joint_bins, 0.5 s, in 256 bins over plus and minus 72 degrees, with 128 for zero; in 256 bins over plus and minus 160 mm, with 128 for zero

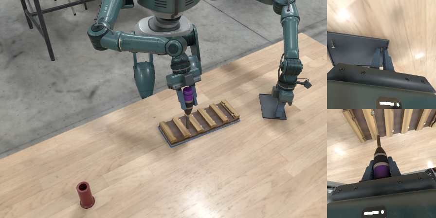R joints 79 23 -77 83 -121 76 -137, 612 -64 164, 47 13 -87, -27 96 0, 36. L joints 90 40 -120 62 -75 55 88, 595 330 22, 15 -6 -99, 92 -36 17, 10. Torso joints 347. Base. Camera 1403 -338 949, -70 16 -70, 22 98 1

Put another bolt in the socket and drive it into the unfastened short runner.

128 128 128 129 128 128 128 0 128 129 128 129 128 128 128 20 128 128 128 128
